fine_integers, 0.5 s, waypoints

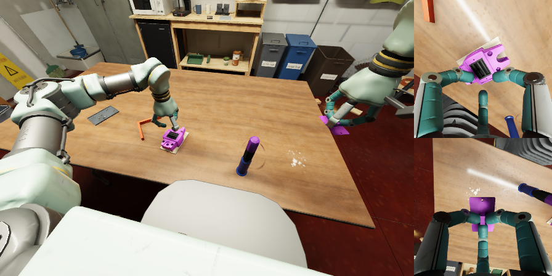R 455 -280 273, 0 1 -100, 22 98 1, 8, tips 0 -13 132, 10 6 132, -10 6 132. L 489 267 106, 0 0 -100, 99 -16 0, 36, tips 0 26 133, 22 -13 133, -23 -13 133. Base. Camera 100 11 556, 61 14 -78, 22 -98 -1
45469,-27973,27346,-3464,-31203,-106,817,0,-1292,13227,1013,594,13217,-1002,580,13187,48944,26717,10556,-23905,-20356,-7,3621,0,2644,13281,2244,-1277,13275,-2266,-1288,13255,0,0,0

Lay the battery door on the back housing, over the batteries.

45489,-27591,27446,-3474,-31204,-38,0,0,-1112,13118,700,222,12922,-884,501,13139,48958,27029,10446,-23931,-20377,38,3598,0,2637,13282,2258,-1275,13271,-2280,-1287,13247,181,8441,31
